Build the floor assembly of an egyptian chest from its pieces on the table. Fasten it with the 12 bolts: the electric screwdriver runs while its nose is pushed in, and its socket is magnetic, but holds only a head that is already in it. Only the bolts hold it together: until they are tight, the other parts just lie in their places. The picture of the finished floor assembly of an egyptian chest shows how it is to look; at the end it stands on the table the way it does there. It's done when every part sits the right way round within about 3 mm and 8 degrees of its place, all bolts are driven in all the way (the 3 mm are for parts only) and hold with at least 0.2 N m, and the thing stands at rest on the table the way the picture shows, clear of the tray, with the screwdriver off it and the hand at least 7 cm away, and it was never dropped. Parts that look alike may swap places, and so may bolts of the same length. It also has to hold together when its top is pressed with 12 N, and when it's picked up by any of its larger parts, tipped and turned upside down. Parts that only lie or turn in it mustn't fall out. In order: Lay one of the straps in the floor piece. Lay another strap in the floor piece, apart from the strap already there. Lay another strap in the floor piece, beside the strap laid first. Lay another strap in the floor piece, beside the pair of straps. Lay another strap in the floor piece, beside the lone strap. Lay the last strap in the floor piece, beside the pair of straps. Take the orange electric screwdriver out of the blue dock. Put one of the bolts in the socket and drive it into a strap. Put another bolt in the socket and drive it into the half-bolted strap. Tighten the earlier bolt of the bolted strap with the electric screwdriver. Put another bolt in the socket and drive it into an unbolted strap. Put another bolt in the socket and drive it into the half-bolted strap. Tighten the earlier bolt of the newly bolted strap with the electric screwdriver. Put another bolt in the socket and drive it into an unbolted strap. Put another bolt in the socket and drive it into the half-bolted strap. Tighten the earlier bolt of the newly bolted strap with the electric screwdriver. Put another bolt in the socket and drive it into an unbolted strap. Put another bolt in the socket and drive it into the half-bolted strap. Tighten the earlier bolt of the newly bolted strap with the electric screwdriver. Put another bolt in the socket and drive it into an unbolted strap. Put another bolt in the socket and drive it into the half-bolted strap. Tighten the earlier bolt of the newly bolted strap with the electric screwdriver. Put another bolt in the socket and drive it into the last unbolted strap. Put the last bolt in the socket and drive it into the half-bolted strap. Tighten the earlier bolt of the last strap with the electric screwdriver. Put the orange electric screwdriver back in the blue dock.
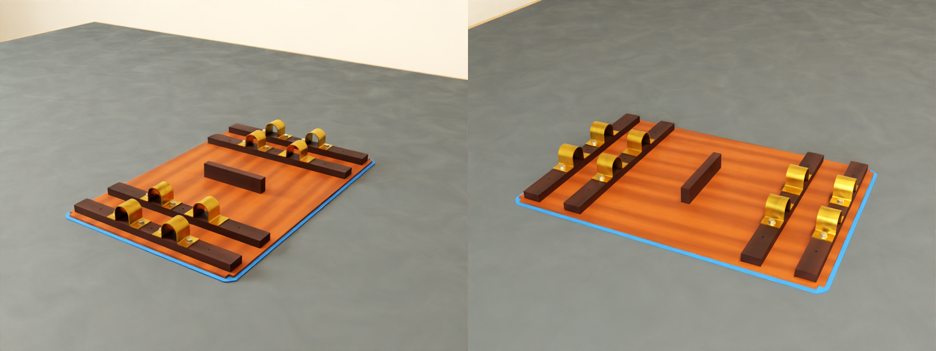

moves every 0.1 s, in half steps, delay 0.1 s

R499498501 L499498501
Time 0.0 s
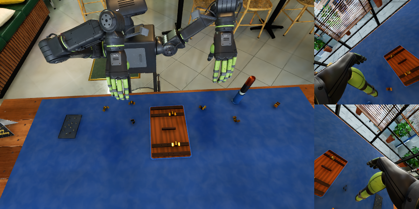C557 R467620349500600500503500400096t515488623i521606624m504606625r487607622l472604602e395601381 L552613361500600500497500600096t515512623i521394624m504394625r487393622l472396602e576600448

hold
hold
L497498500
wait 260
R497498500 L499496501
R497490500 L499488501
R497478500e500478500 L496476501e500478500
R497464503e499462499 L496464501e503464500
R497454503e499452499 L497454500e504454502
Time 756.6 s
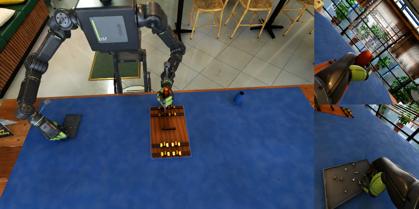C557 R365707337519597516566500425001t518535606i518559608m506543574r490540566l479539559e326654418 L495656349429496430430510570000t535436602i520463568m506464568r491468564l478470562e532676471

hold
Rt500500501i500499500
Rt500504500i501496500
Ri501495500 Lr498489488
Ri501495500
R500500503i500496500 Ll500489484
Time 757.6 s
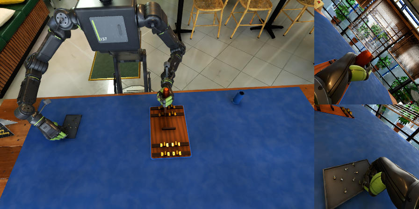C557 R365707337519597516566500425000t518539606i519552608m506543574r490540566l479539559e326654418 L495656349429496430430510570000t535436602i520463568m506464568r490468564l478470562e532676471

Rm500500498r500500498 Lr499488489
Rt500501500m500500497r500500497l500501498
Ri500499500 Lm500490489
hold
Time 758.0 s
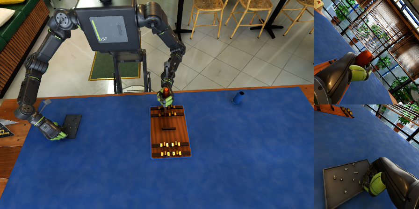C557 R365707337519597516566500425000t518539605i519552607m506543572r490540564l479540557e326654418 L495656349429496430430510570000t535436602i520463568m506464568r491468564l478470562e532676471

Rm500500499 Li501490490
hold
Rr500501499
Re518524505
hold
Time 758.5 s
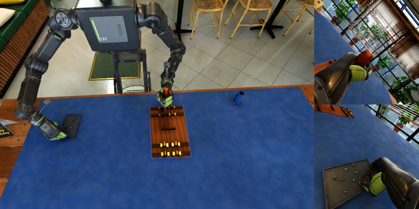C557 R365707337519597516566500425000t518539606i519552607m506543571r490541563l479540557e328656419 L495656349429496430430510570000t535436602i520463568m506464568r491468564l478470562e532676471

hold
Lm499490490
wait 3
Lm500490490
hold
R500500503
R500498503
R500496503
R501494501
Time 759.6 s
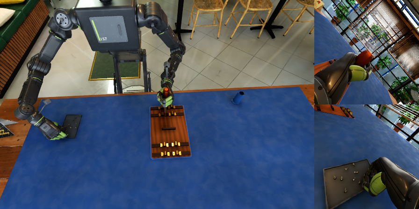C557 R365707337519597516566500425000t518539606i519552608m506543571r490541562l479540557e328657419 L495656349429496430430510570000t535436602i520463568m505464568r491468564l478470562e532676471

R500494500
Li501491489
hold
hold
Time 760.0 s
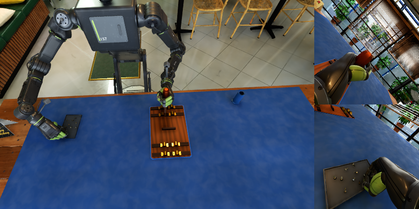C557 R365707337519597516566500425000t518539606i519552608m506543571r490541562l479540557e328657419 L495656349429496430430510570000t535436602i520463568m505464568r491468564l478470562e532676471

hold
hold
hold
R501496501t500502499i500498499l500500499
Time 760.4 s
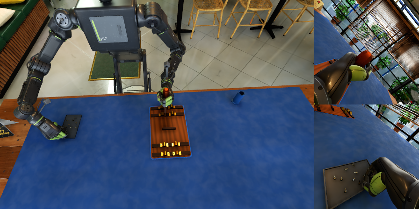C557 R365706337519597516566500425000t518539606i519552608m506543571r490541562l479540557e328657419 L495656349429496430430510570000t535436602i520463568m505464568r491468564l478470562e532676471

R501492501t500503498i501496498m500501498r500500498l500500498
R500488503t500504498m500500497r500500497
R500482503m500500497l501501498
R500480503m500500497r500501497l501501498
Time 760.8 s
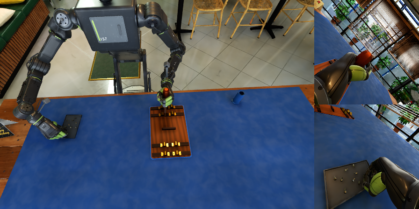C557 R365704337519597516566500425000t518539606i520552608m506543568r490541560l479540555e328656419 L495656349429496430430510570000t535436602i520463568m505464568r491468564l478470562e532676471

R500482500m500500497l500501498 Lm500490490
R501486501r500501498l500500498
Rm500501498l500501498
Rr499501499
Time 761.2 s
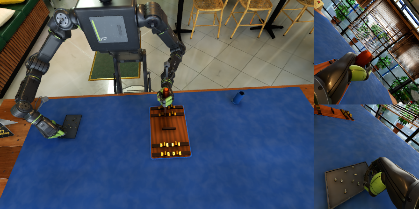C557 R365702337519597516566500425000t518539606i520552608m506544565r490542557l479541552e327656419 L495656349429496430430510570000t535436602i520463568m505464568r491468564l478470562e532676471

Rm500501499
Li502490489
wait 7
Li501490490
Ll499490485
hold
R501496501500502500500
R511492500501508499500 L501492501
R524488499501514499500 L500484500
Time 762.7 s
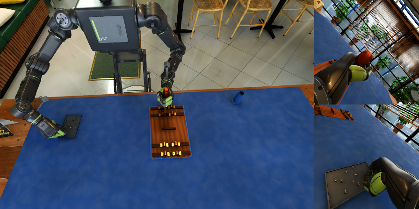C557 R365702337519597516566500425000t518539606i520552608m506545564r489543557l478542551e327656419 L495656349429496430430510570000t535436602i520463568m506464568r491468564l478470562e532676471

R544480497502522496500 L496472496e524488482
R561474494504532493500t501504499 L492460491e532486470
R577468493507540487500 L485448481e537484451
R588462494508544482500 L478440468499500499500e536484430
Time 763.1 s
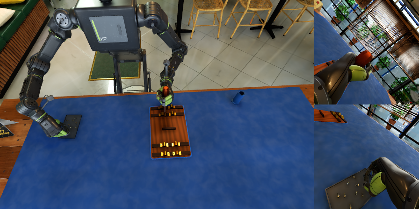C557 R376698336526595515549500413000t518539606i519552608m506545564r489543557l478542551e328658420 L494650347429496430430510570000t535436602i520463568m506464568r491468564l478470562e538674464

R592462492508542473500t501503498 L469434458499502499500
R594464491511538465500 L459430451500502500500e520486399
R589466492512534458500 L455428449500502500500e504488394
R586466492510530452500 L450430451497502500500i501490489e491488395
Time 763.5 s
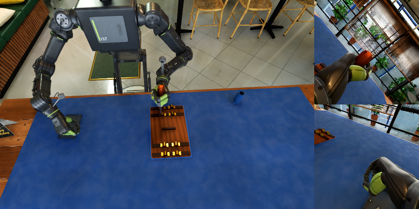C557 R395691334546588511524499403000t518539606i519552608m506545564r489543557l478542551e333662419 L487637339428495431430511571000t535436602i520463568m506464568r491468564l478470562e541672449

R585470494507526446500 L445432456l500489484
R584472495506522442500 L440432460e467488402
R576476496503516439500 L436436464500502500500e457488408
R572478495502514438500 L429438469497502500500e447488412
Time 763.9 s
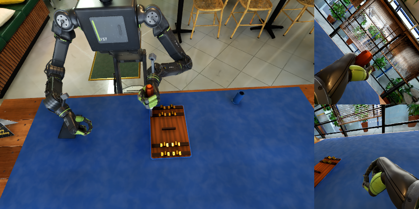C557 R415683331577563504505501400000t518539606i520552608m506545564r489543557l478542551e344672421 L476623328428493431431511572000t535436602i520463568m506464568r491468564l478470562e536670428

R569482495500510436500 L421442475497502500500e438490418
R567484495499508438500 L420444482497502500500e434488428
R557488496499506443500 L417450491499502501500e427490437
R547490497497504453500e572522512 L415456498499502501500e425490447
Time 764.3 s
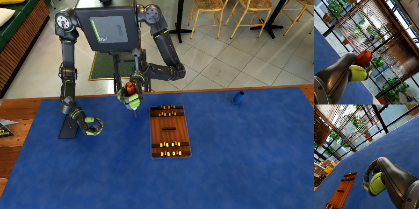C557 R431678330598522498497501400000t518539606i520552608m506545564r489543557l478542551e359681426 L459611322426491433432512573000t535436602i520463568m506464568r491468564l478470562e522668410

R535492499498502466500e549514505 L412464506497502500500e423492457
R523494501499502479500 L411468513497500500500e436484462
R510496502499502490500e510502499 L419476516499500501500e453478465
R503498503499500496500 L433482517499502501500
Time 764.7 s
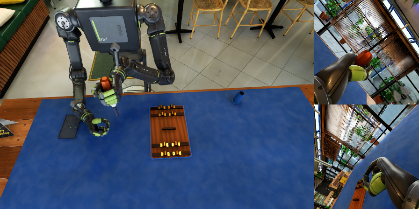C557 R439675329600495495495501400000t518539606i520552608m506545564r489543557l478542551e371684428 L440604322426488434433513573000t535436602i520463568m506464568r491468564l478470562e506666400

L454490513e468494486
R501496501 L471492511
L487496507m500490491
L496496504
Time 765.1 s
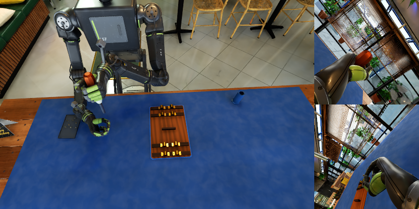C557 R439675329600493495495501400000t518539606i520552608m506545564r489543557l478542551e371684428 L429601325425487435433513573000t535436602i520463568m506464568r491468564l478470562e499664397

hold
hold
L500498503499500499500
hold
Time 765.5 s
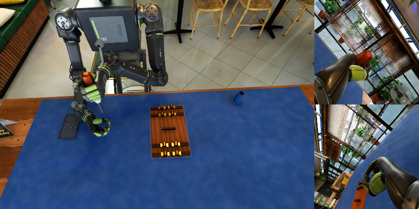C557 R439675329600493495495501400000t518539606i520552608m506545564r489543557l478542551e371684428 L429601325425487435433514573000t535436602i520463568m506464568r491468564l478470562e498664397

hold
hold
hold
hold
Lm499490490
hold
hold
hold
hold
Lm500490490
Ll499490485
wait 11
Rt500503498
hold
Lm500490490
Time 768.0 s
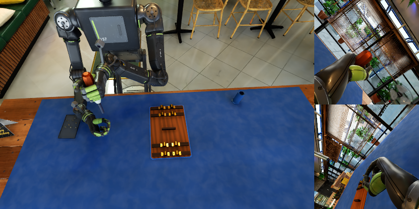C557 R439675329600493495495501400000t518539606i520552608m506545564r489543557l478542551e371684428 L428601325425487435433514573000t535436602i520463568m505464568r491468564l478470562e498664397

L501498501l500489484
L499508501501498499500
L497522500501494499500
L494540497500490497500e492520518
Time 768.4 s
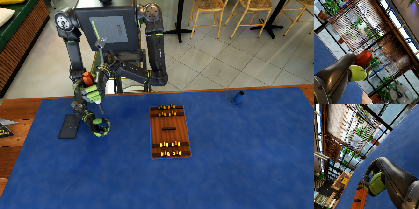C557 R439675329600493495495501400000t518539606i520552608m506545564r489543557l478542551e371684428 L428603325426487434433514573000t535436602i520463568m505464568r491468564l478470562e497665399

L493554496499486496500
L494562494502484496500e485526528
L494560494502486496500
L494554494500490497500
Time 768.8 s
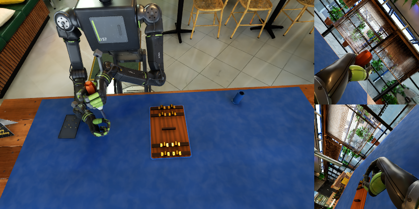C557 R439675329600493495495501400000t518539606i520552608m506545564r489543557l478542551e371684428 L427615323433488427426515565000t535436602i520463568m505464568r491468564l478470562e494671404

L496546498500494497500
L500534500e503510511
L500524500501498499500
L500512500
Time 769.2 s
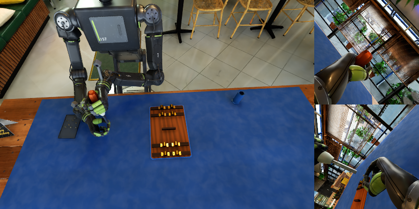C557 R439675329600493495495501400000t518539606i520552608m506545564r489543557l478542551e371684428 L427625322436489424423516562000t535436602i520463568m505464568r491468564l479470562e494674408

L500504503
L501500501
L501500501
hold
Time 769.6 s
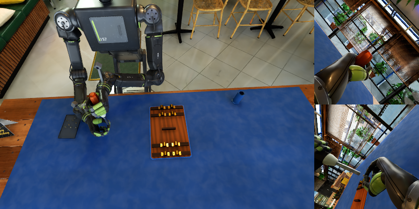C557 R439675329600493495495501400000t518539606i520552608m506545564r489543557l478542551e371684428 L426627322436489424423516562000t535436602i520463568m505464568r491468564l479470562e493674409

Li501490490
hold
hold
Ll499490485
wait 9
Rt500503499
hold
hold
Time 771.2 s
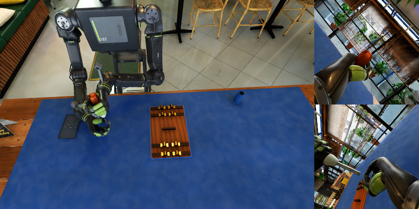C557 R439675329600493495495501400000t518539606i520552608m506545564r489543557l478542551e371684428 L426627322436489424423516562000t535436602i520463568m505464568r491468564l478470562e493674409

Ri501496497
Rt500504498 Ll500489484
hold
hold
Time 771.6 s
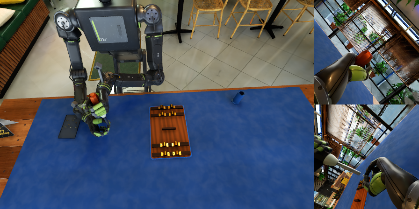C557 R439675329600493495495501400000t518539606i520552608m506545564r489543557l478542551e371684428 L426627322436489424423516562000t535436602i520463568m505464568r491468564l478470562e493674409

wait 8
L503498500
L503500500501500501500i502491489
L506502500503500503500
L507504499503500503500
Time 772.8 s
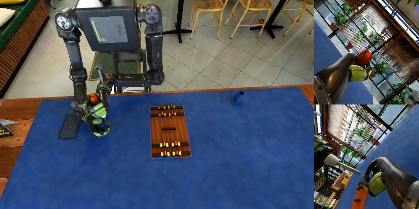C557 R439675329600493495495501400000t518539606i520552608m506545564r489543557l478542551e371684428 L427628321436489424423516562000t535436602i520463568m505464568r491468564l479470562e493674409

L507504499
L504504499501500501500l499489485
L503502500
Li501490489
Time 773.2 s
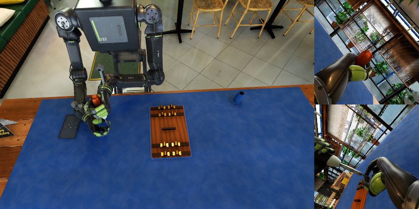C557 R439675329600493495495501400000t518539606i520552608m506545564r489543557l478542551e371684428 L428629321437488424423513562000t535436602i520463568m506464568r491468564l479470562e494675410

hold
L501498501
hold
hold
hold
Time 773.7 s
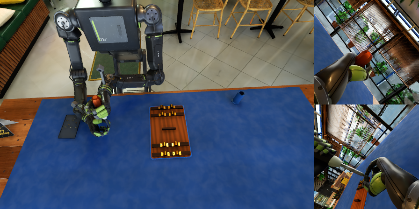C557 R439675329600493495495501400000t518539606i520552608m506545564r489543557l478542551e371684428 L428630320437488424423513562000t535436602i520463568m506464568r491468564l478470562e494675410

Li501490490
hold
hold
Rt501504498
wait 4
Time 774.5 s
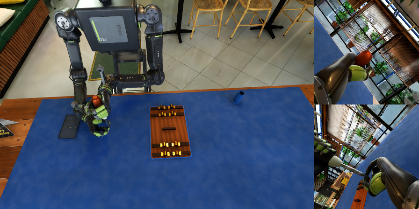C557 R439675329600493495495501400000t518539606i520552608m506545564r489543557l478542551e371684428 L428630320437488424423513562000t535436602i520463568m506464568r491468564l478470562e494675410

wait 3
L500498503
L500500503
L500500503501502499500
L501498504501504499500
L501496504501504499500e511496495
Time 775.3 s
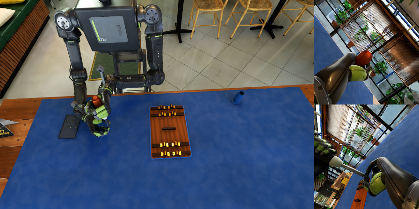C557 R439675329600493495495501400000t518539606i520552608m506545564r489543557l478542551e371684428 L428630321435488425424513563000t535436602i520463568m506464568r491468564l478470562e495675410

L500498503501504499500
L500498503501506499500
L501498504501506499500
L501496504500504500500
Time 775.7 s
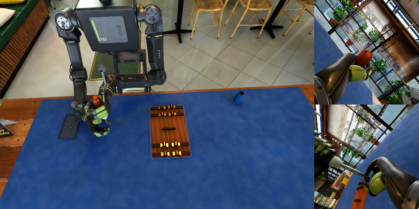C557 R439675329600493495495501400000t518539606i520552608m506545564r489543557l478542551e371684428 L427630321433489427426513566000t535436602i520463568m506464568r491468564l478470562e496675410

L501496504
L501498504501498499500
L501498501501494499500
L500498500501492499500
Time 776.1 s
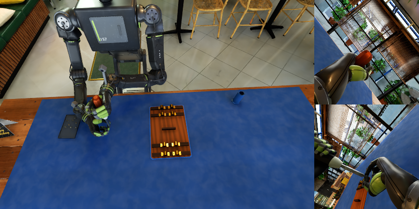C557 R439675329600493495495501400000t518539606i520552608m506545564r489543557l478542551e371684428 L428630321433489427426513566000t535436602i520463568m506464568r491468564l478470562e497675410

L500498500501492499500
L501498499501492501500
L501498499501492501500
R501496501 L503496500501494499500
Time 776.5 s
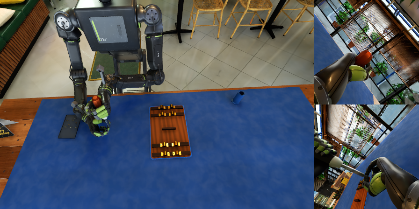C557 R439675329600493495495501400000t518539606i520552608m506545564r489543557l478542551e371684428 L428630320437488423422512562000t535436602i520463568m506464568r491468564l478470562e494675410

L506496500501494499500
L506496500501494501500
L504496502
L501496504m500491489
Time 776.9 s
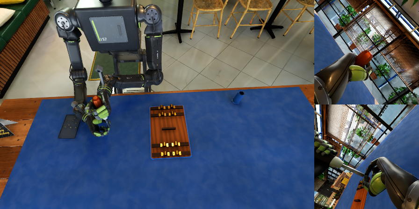C557 R439675329600493495495501400000t518539606i520552608m506545564r489543557l478542551e371684427 L429630320441488420420512558000t535436602i520463568m506464568r491468564l478470562e492675410

L500496506501502499500
L497496506501506499500
L497498506501506499500e514496495
L497498506501506499500
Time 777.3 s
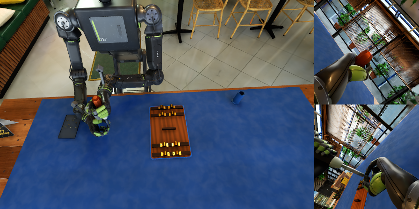C557 R439675329600493495495501400000t518539606i520552608m506545564r489543557l478542551e371684428 L428630321438488422421513561000t535436602i520463568m506464568r491468564l478470562e493675410

L498498504501510499500m499490490
L497496506501514499500
L497498506501514499500
hold
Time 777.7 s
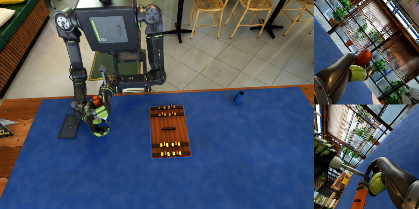C557 R439675329600493495495501400000t518539606i520552608m506545564r489543557l478542551e371684428 L427631321431488428427514567000t535436602i520463568m505464568r491468564l478470562e497675410

L501498501503498500500m500490490
L504496499503488500500
L506498497501480501500
L509498497501478501500
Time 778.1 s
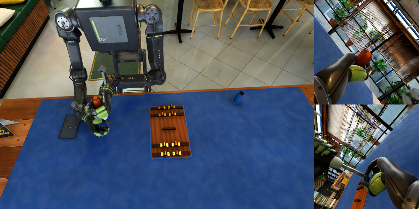C557 R439675329600493495495501400000t518539606i520552608m506545564r489543557l478542551e371684428 L428631321437488423423513562000t535436602i520463568m505464568r491468564l478470562e494675410

L506498497503482500500
L503498500503494500500
L498498504501506499500r498489489
L498496507501512499500
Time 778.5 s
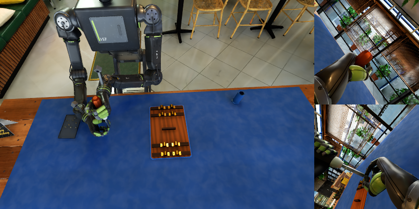C557 R439675329600493495495501400000t518539606i520552608m506545564r489543557l478542551e371684428 L429631320441488420419512557000t535436602i520463568m505464568r491468564l478470562e491675410

L498494507501512499500e521496493
L500490506
L500488503
L500484503m500490491
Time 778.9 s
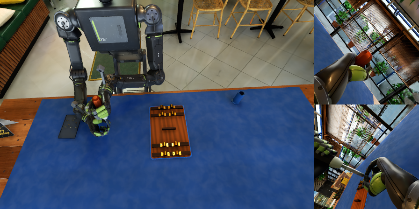C557 R439675329600493495495501400000t519539606i520552608m506545564r489543557l478542551e371684427 L428630321436488424423513562000t535436602i520463568m505464568r490468564l478470562e494675410

Ri500496498 L501482504
Rt499503499 L503484503i500491489
R500498503 L503488503
Rt500504498
